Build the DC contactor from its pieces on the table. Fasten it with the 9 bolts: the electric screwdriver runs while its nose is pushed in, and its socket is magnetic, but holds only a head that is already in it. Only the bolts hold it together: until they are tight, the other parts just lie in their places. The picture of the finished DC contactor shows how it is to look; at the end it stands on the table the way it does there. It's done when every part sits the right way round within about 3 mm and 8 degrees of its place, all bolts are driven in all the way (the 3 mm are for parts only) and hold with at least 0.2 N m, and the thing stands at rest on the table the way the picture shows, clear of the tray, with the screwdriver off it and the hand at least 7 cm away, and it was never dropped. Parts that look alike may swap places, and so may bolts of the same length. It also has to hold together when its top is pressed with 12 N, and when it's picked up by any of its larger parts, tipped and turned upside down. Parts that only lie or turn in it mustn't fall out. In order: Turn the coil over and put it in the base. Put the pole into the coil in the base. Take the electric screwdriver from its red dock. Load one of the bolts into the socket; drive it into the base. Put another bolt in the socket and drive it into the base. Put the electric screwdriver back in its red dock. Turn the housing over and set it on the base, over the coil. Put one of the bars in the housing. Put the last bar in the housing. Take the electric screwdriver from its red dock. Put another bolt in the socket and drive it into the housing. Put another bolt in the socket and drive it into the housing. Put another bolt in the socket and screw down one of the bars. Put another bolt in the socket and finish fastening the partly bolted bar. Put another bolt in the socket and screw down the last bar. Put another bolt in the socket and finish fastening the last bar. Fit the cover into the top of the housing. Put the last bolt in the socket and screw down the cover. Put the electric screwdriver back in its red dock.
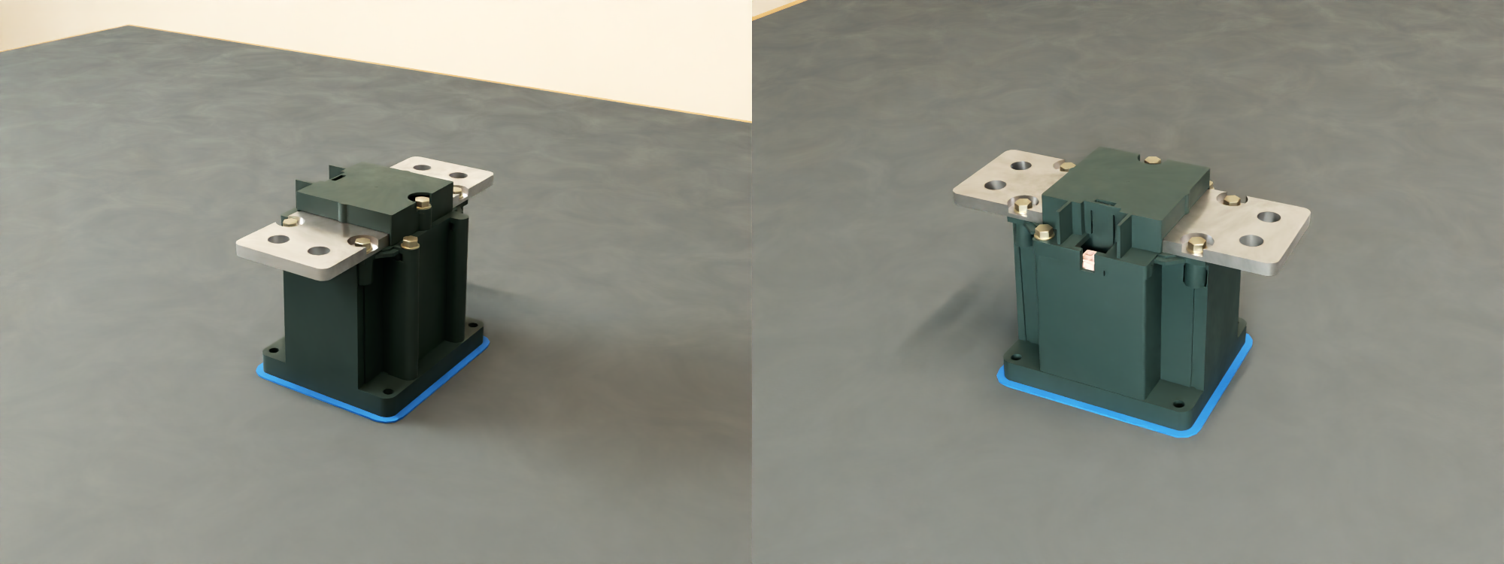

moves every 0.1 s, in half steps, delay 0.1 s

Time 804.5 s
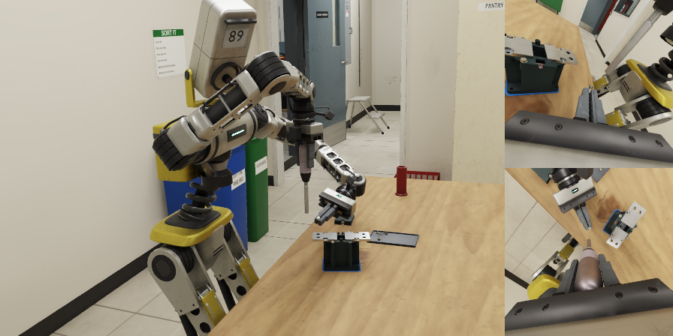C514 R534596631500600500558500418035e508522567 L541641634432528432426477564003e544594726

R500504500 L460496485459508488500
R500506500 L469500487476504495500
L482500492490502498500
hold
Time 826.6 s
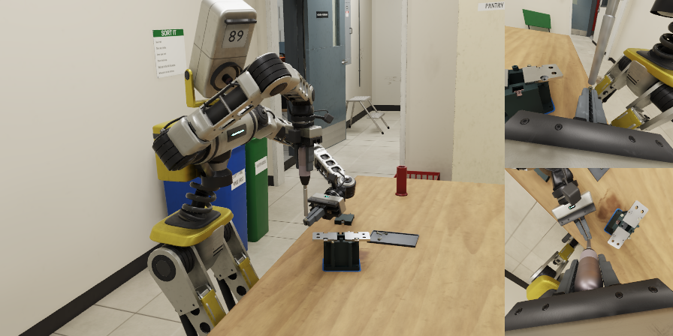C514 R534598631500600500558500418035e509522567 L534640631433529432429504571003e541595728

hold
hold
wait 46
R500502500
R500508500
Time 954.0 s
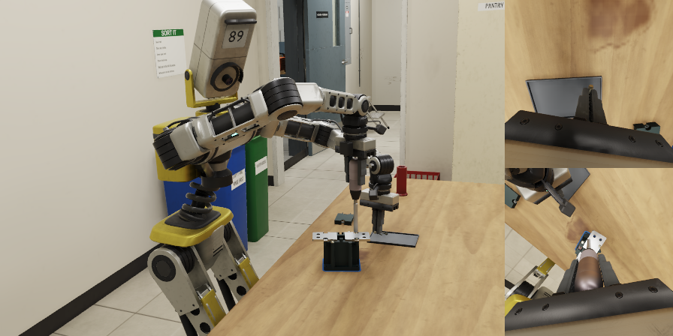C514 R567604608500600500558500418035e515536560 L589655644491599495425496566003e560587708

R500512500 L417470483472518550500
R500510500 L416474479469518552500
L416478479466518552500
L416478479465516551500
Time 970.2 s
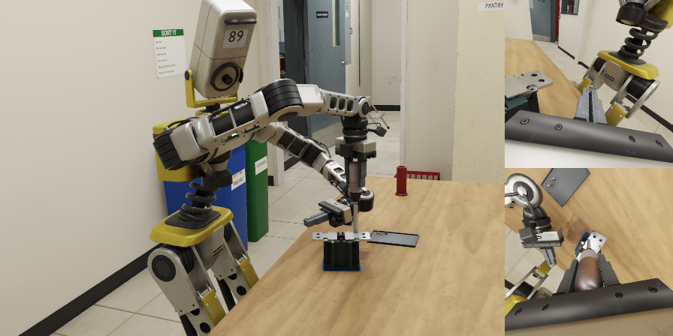C514 R567605608499600500558500418035e515537560 L533641631411515458457500590003e548605712

R471462518
R452472533
R434478547
R422480554
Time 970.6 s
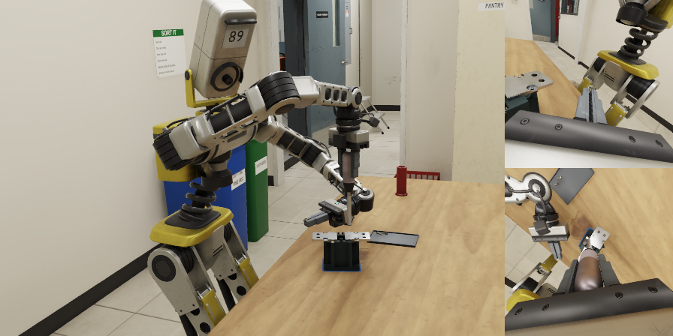C514 R561598612500600500558500418035e513532560 L533641631411515458457500590003e548605712

R420484557e482464516
R418488556
R425494552
R436498542
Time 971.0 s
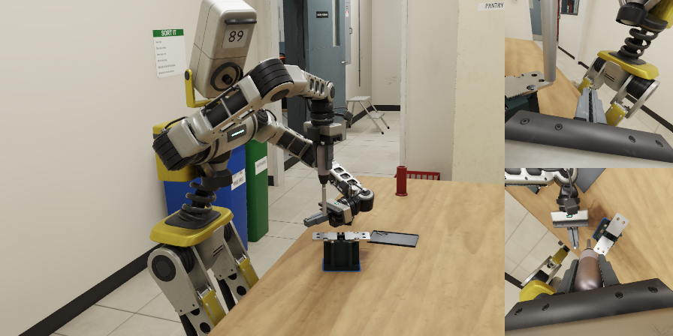C514 R544595624500600500558500418035e509524563 L533641631411515458457500590003e548605712

R456504532
R474508519
R488510508
R497510503
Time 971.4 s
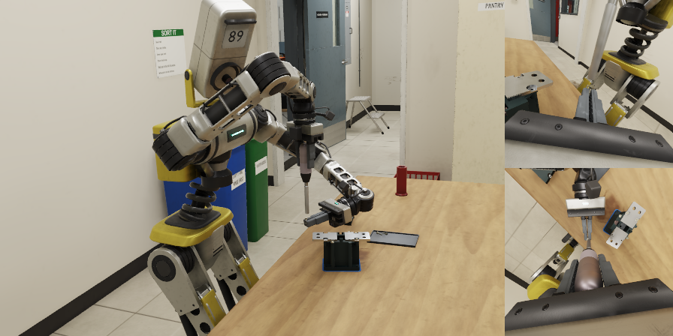C514 R534596631499600500558500418035e508522567 L533641631411515458457500590003e548605712

R500508500
R500502500
hold
hold
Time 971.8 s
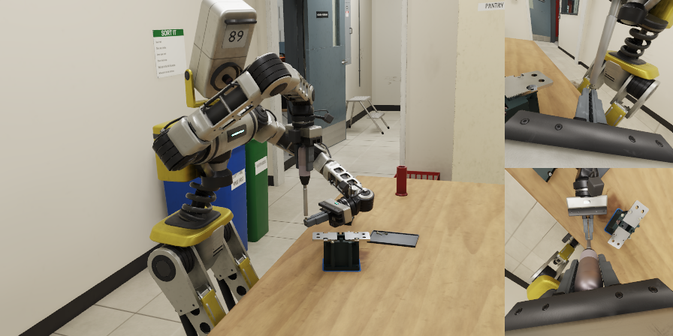C514 R533598631499600500558500418035e509523567 L533641631411515458457500590003e548605712

hold
hold
hold
hold
hold
hold
hold
hold
hold
L500498500
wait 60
R500500500
R500506500
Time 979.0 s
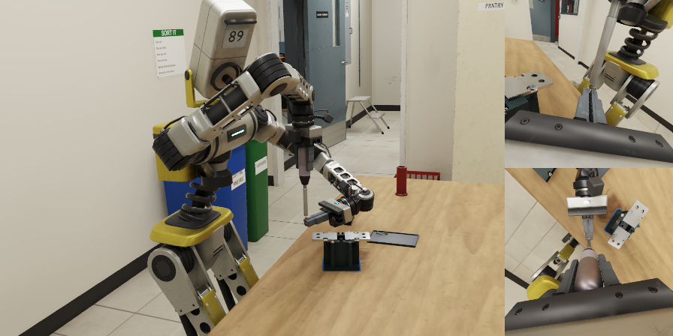C514 R534598631499600500558500418035e509523567 L533640631411515458457500590003e548605712

R500510500
R500510500
R499510499
R500510500
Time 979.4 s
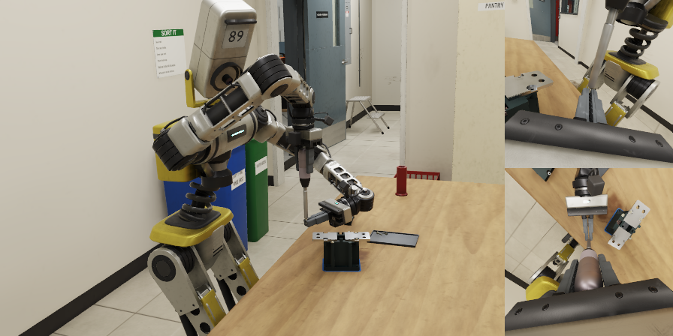C514 R534600631499600500558500418035e509523567 L533641631411516458457500590003e548605712

R500512500
R500512500 L500496500
R499512499
hold
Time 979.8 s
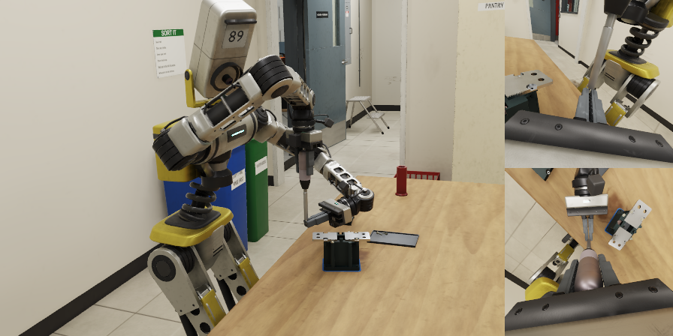C514 R534601631499600500558500418035e509524567 L533641631411516458457500590003e548605712

hold
hold
hold
hold
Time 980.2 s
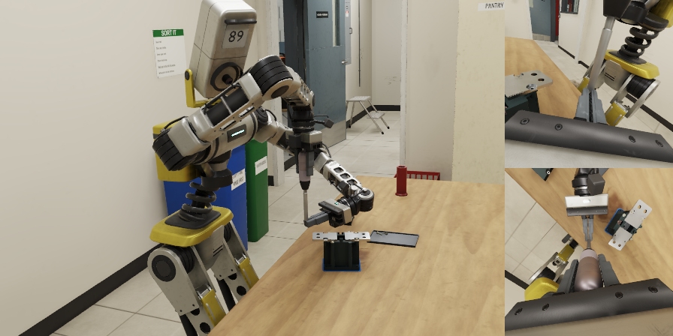C514 R534602631499600500558500418035e510524567 L533641631411516458457500590003e548605712

R500502500
R500496500
R500494500
hold
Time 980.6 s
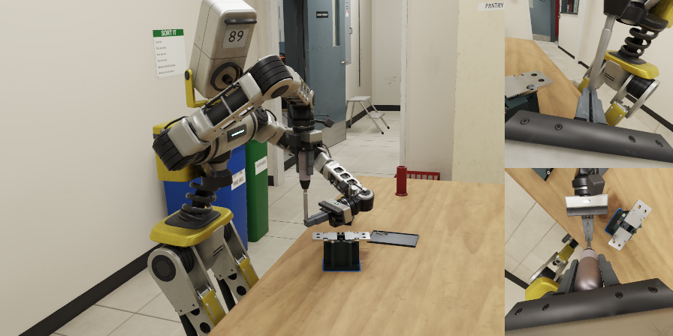C514 R534601631499600500558500418035e509524567 L533640631411516458457501591003e548605712

hold
hold
hold
hold
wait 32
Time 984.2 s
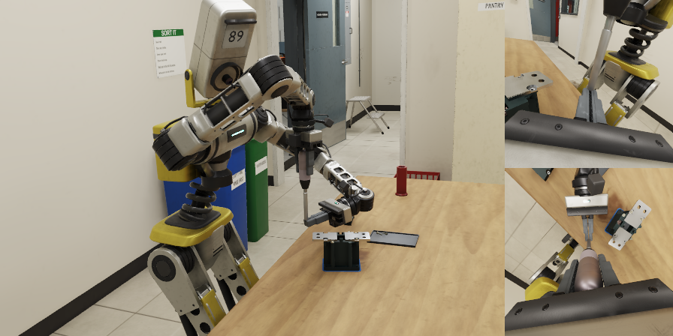C514 R534601631499600500558500418035e509524567 L533640631411515458457500590003e548605712

hold
hold
hold
hold
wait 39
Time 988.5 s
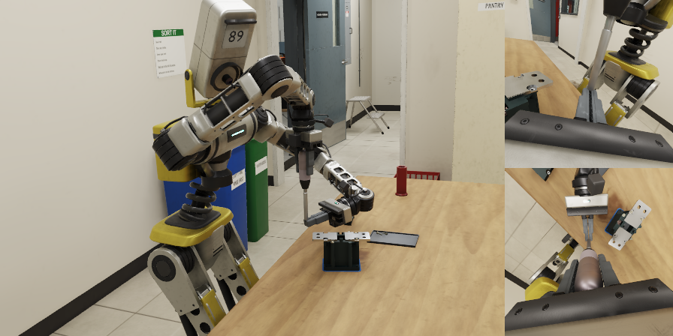C514 R534601631499600500558500418035e509524567 L533640631411515458457500590003e548605712

hold
hold
hold
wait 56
L500500500500500500514
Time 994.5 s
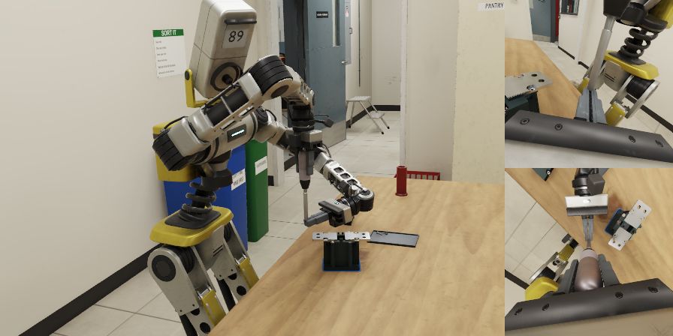C514 R534601631499600500558500418035e509524567 L533640631411515458457500590003e548605712

L500500500500500500510
hold
hold
R500492500 L506500503
R499482499 L518498508
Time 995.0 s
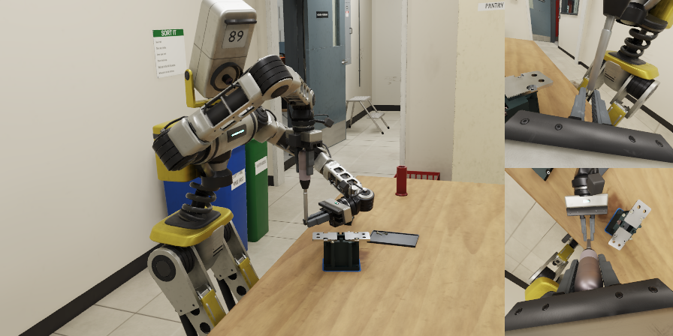C514 R534601631499600500558500418035e509524567 L533640631411515458457500590013e548605712

R502474493 L533496516499500496500
R508474476 L550498522496500484500e513478505
R516480453 L560502524493500469500
R525486426 L558508523489500453500
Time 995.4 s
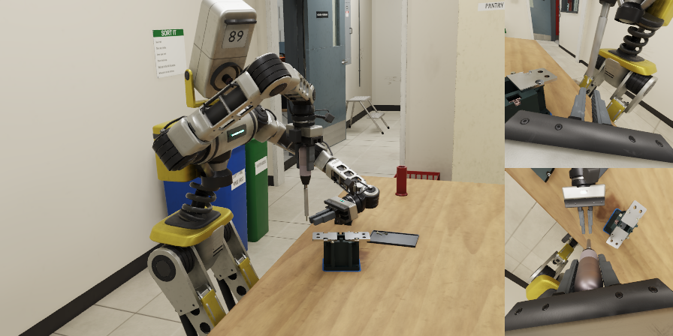C514 R534597629500600500558500418035e508522565 L540640634412519458457504590013e549603712

R531492409e480502434 L554512521487504444504
R533496405 L554514521489506440500
R529500414 L557516521490510439500
R523506430 L557516521493512439500
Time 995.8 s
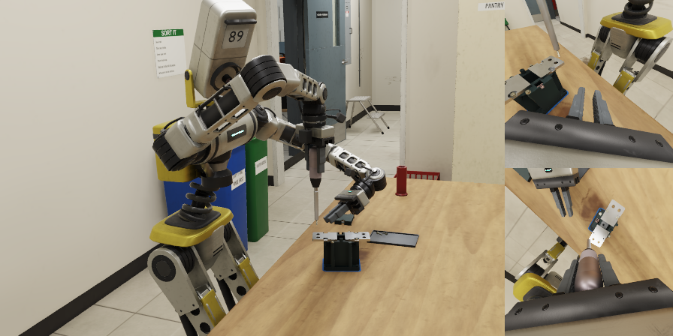C514 R540595611499600500558501418035e504523551 L552642639424548457465526590017e550596717

R515512451 L557516521494514440500
R505518476 L560514521496518442500
R502518493 L561514523498520442500
R501516501 L561514523501520442500
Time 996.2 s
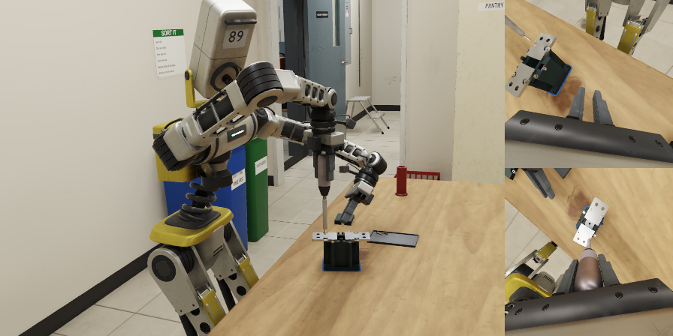C514 R544598600499600500558501418035e503526544 L565646643447575461491541591017e550591721

R501510501 L560514524504522442500
L558514523508524444500
L558516523512526445500
L560516524515526445500
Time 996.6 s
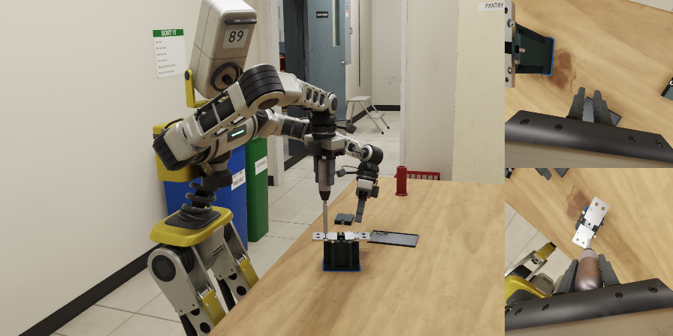C514 R544600600499600500558500418035e503527544 L578649648478593470523535591017e549587724

L560518524517526447500
L558520523518526451500
L552524518516520461500
L535526509511512476500
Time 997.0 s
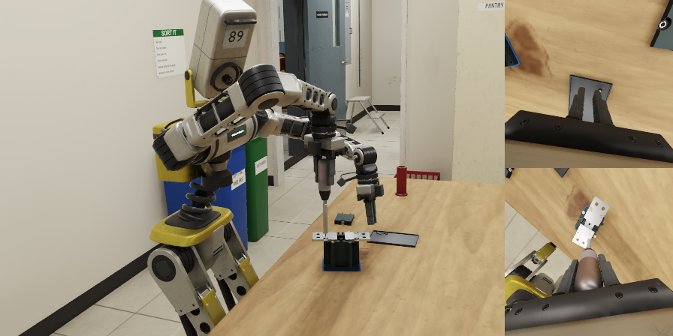C514 R544600600499600500558500418035e503527544 L590653653510598483550510586017e549587724

L520526504505504490500
L510522499
L504516499
hold
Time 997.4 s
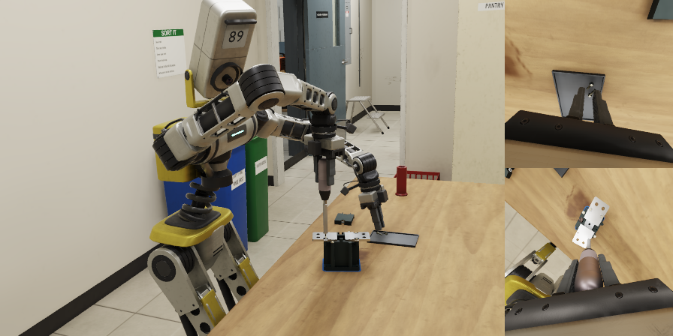C514 R544600600499600500558500418035e503527544 L596658654520597487555500583017e549589723

hold
hold
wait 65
L500502500
R497502500 L503508497
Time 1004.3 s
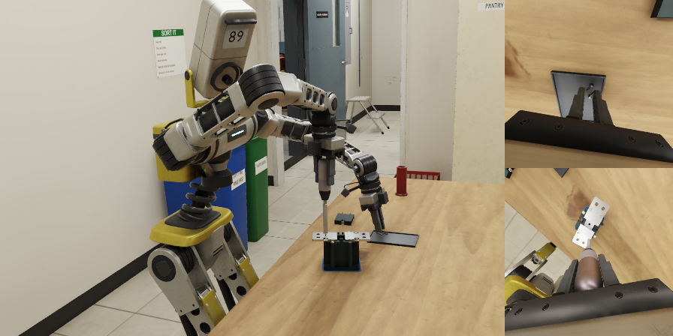C514 R544600600499600500558500418035e503527544 L596659654520597487555500584017e549589723

L504514496
R500502500 L503516497
R500502500 L501512499
R500502500 L500506500
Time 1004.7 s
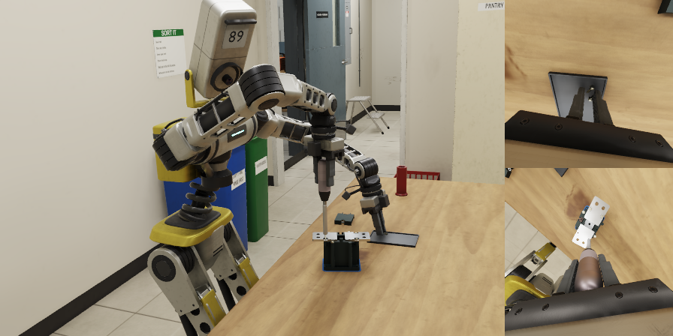C514 R544601600499600500558500418035e504527544 L596662654519597487555500584017e550590721

R500502500
L500504500
R500502500
L500504500500500500484
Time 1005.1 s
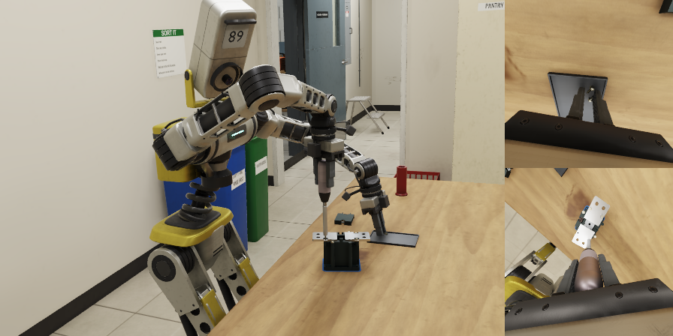C514 R544602600499600500558500418035e504528544 L596662654520597487555500584017e550591721

hold
hold
L500502500
hold
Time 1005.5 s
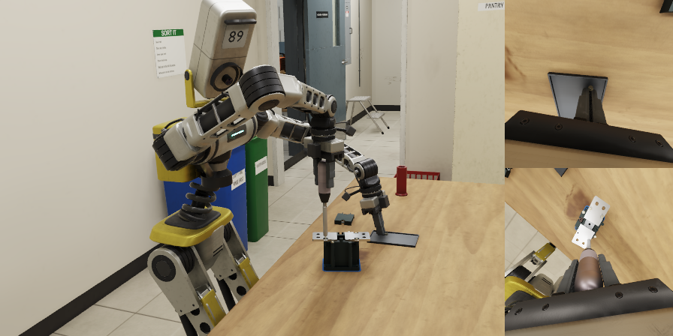C514 R544602600500600500558500418035e504528544 L597662654520597487555500584003e550591721

hold
hold
hold
hold
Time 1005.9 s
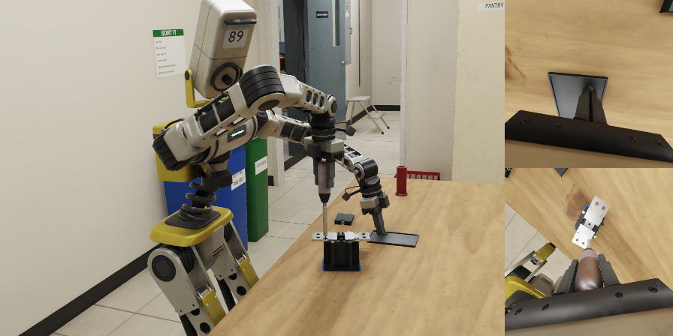C514 R544602600499600500558500418035e504528544 L597662654520597487555500584003e550591721

hold
hold
hold
hold
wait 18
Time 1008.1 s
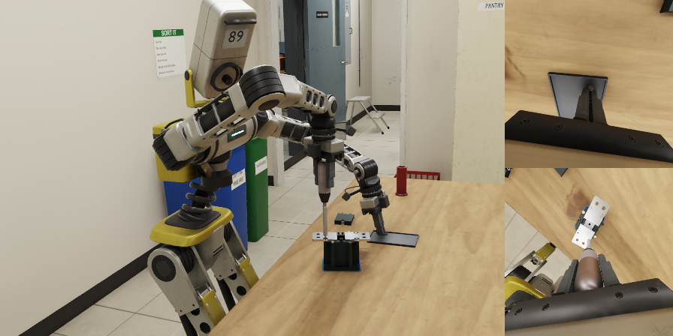C514 R544602600499600500558500418035e504528544 L597662654520597487555500584003e550591721

hold
hold
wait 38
R500500500 L500494500
R500506500 L500482500
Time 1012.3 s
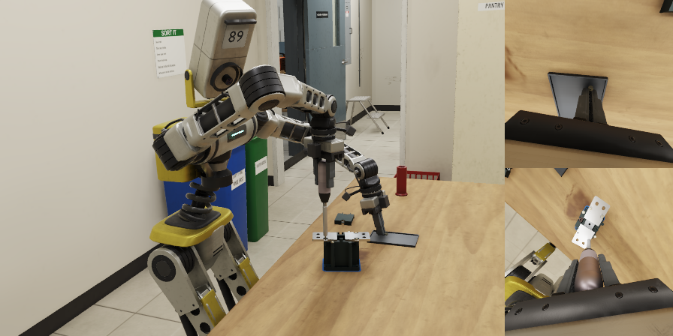C514 R544602600499600500558500418035e504528544 L597662654520597487555500584003e550591721

R500510500 L489466497497496506500
R499512501 L472456490494490514500
R499510501 L454458482490482528500
R500512500 L443464479487476539500
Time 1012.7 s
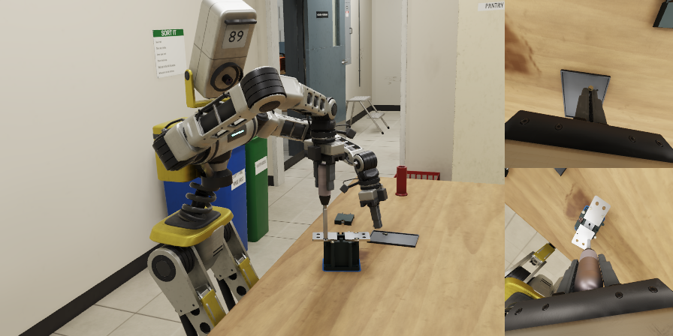C514 R544604600500600500558500418035e504528544 L592654652514598484550507586003e550588723

R500512500 L437472476485472546500
R500510500 L435476476486472548500e504494499
L432480476491472549500
R499508499 L432482476493472549500
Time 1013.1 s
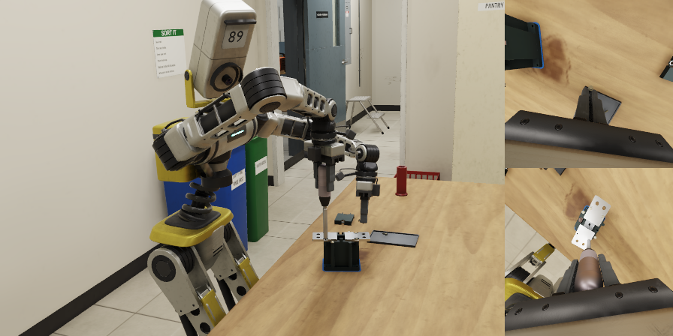C514 R544605600499600500558500418035e505529544 L579648647486596475526528592003e550587723

L432484476496474552500
R499510499 L432484476499474552500
L432484476502476552500
L430486477505478553500
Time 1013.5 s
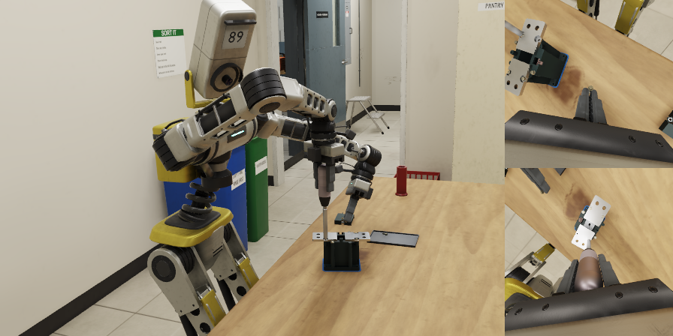C514 R544605600500600500558500418035e504529544 L564645642457584467495534594003e550589722

R500510500 L433486477506478551500
L433486477509480551500
L433488477510484553500
L435488476513486553500
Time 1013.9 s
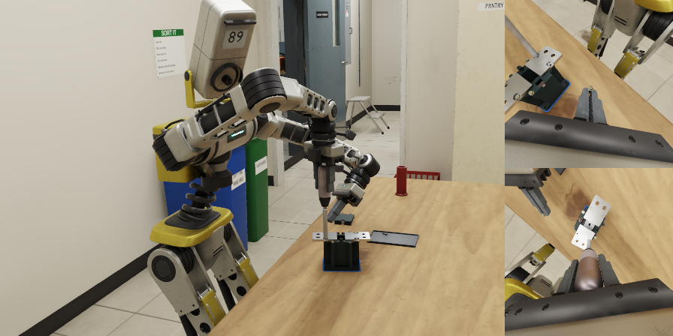C514 R544605600500600500558500418035e505529544 L550641637433565462469522593003e550593719

R499510499 L436490477513488547500
L443494479511492539500
R500510500 L455500484507494526500
R500510500 L471504489504498513500
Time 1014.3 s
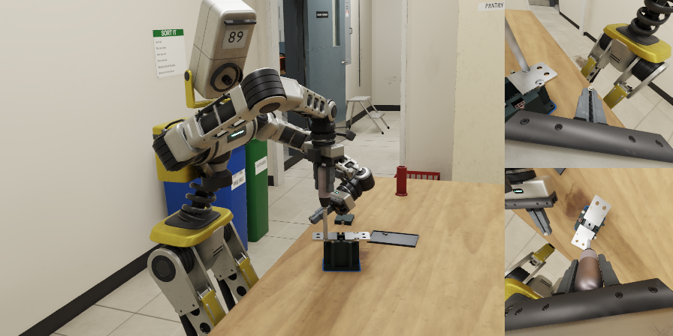C514 R544605600500600500558500418035e505529544 L537640632419544462458502591003e550598716

L485504492
L494502497500500500500
R500510500 L500500500
hold
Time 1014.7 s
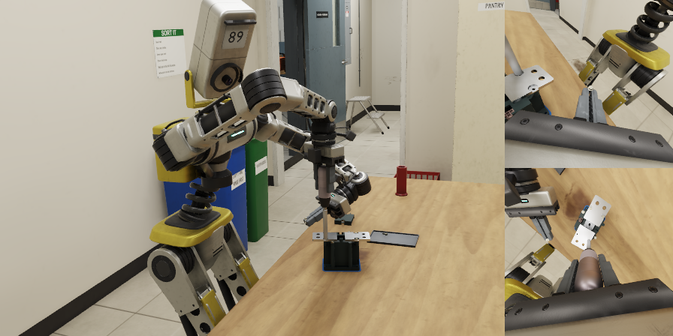C514 R544606600500600500558500418035e505529544 L533640631418541461457499590003e549600716

R499510499
R499510499
hold
R500510500
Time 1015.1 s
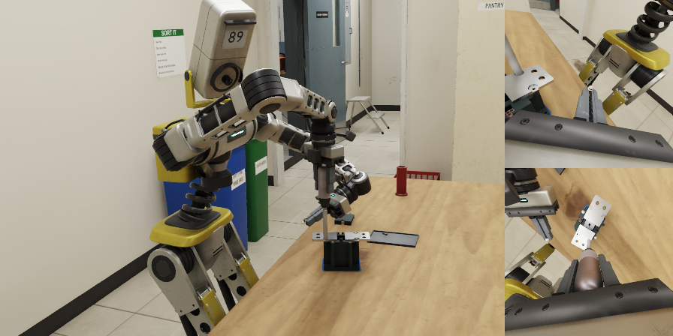C514 R544606600500600500558500418035e505529544 L534640631418541461457500590003e549600716

hold
hold
R499510499
hold
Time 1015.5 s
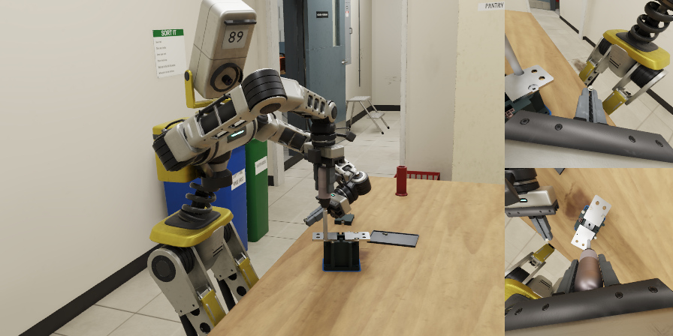C514 R544606600500600500558500418035e505529544 L534640631418542461457500590003e549600716

R500510500
R500510500
hold
hold
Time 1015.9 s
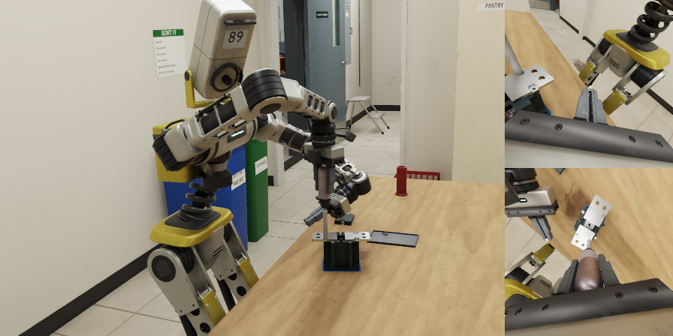C514 R544606600500600500558500418035e505530544 L534640631418542461457500590003e549600716

hold
hold
hold
hold
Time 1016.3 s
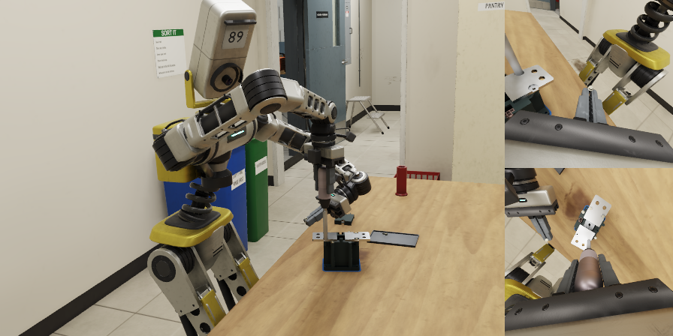C514 R544606600500600500558500419035e505530544 L534640631418542461457500590003e549600716

hold
hold
hold
hold
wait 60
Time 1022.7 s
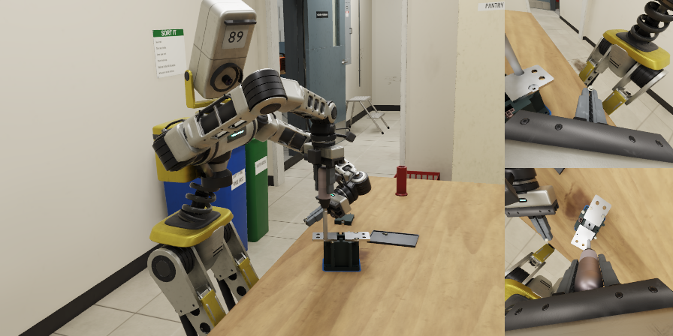C514 R544606600500600500558500418035e505530544 L534640631418542461457500590003e549600716

hold
hold
hold
hold
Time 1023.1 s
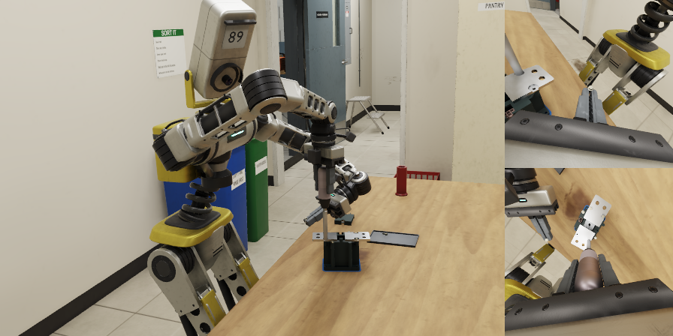C514 R544606600500600500558500418035e505530544 L534640631418542461457500590003e549600716

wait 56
R500504500
R500492500
R499480501
R498470504e493482504
R492460518
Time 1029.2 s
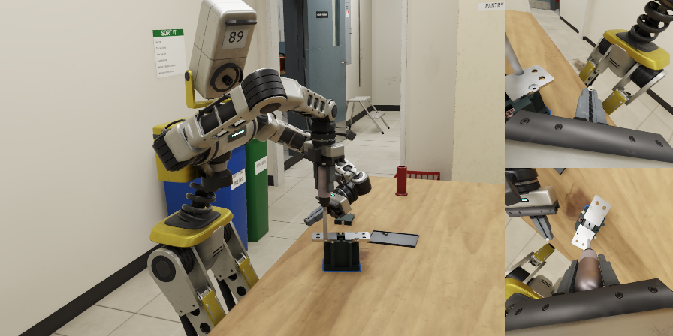C514 R544605600499600500558500418035e504529544 L534640631418541461457500590003e549600716

R484464545
R476472568
R472476585
R469480591
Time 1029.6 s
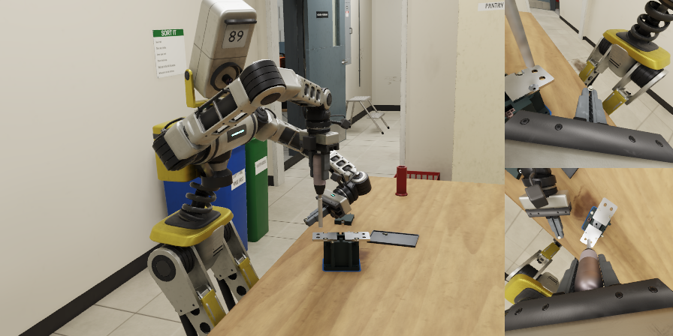C514 R541598609499600500558500418035e505524550 L534640631418541461457500590003e549599716

R471486586
R477494573
R482502552
R489508532
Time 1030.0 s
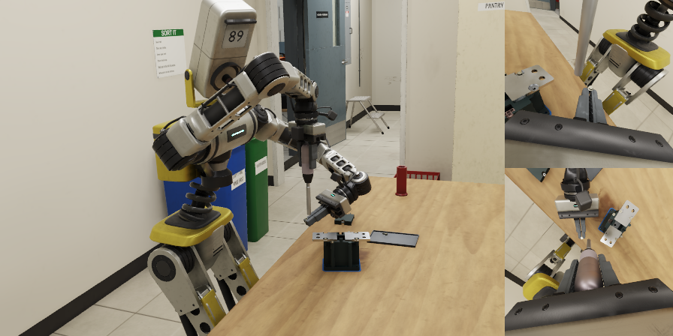C514 R535595627499600500558500418035e507522563 L534640631418541461457500590003e549599716

R495512515
R500512503
hold
hold
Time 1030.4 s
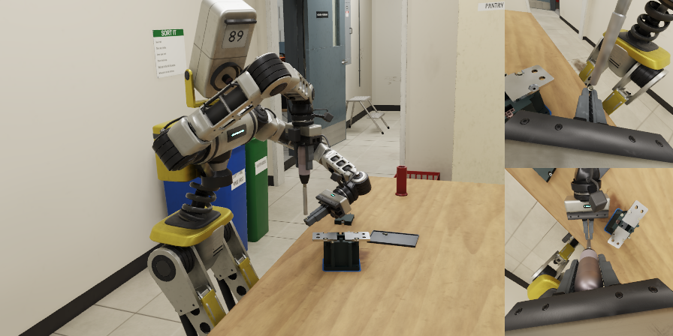C514 R533597631499600500558500418035e509523567 L534640631418541461457500590003e549599716

hold
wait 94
R501504501
R501510501
R501512501
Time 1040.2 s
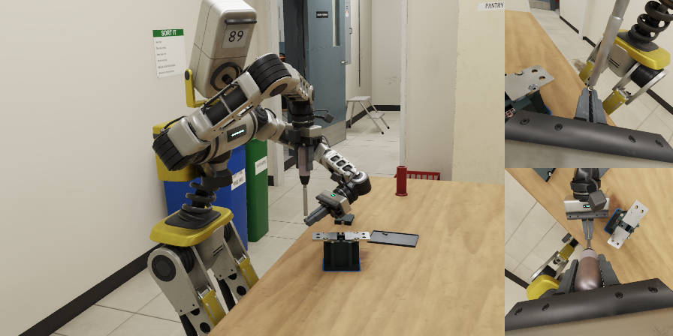C514 R534598631499600500558500418035e509523566 L534640631418541461457500590003e549599716

R500510500
R500510500
R500510500
R500512500
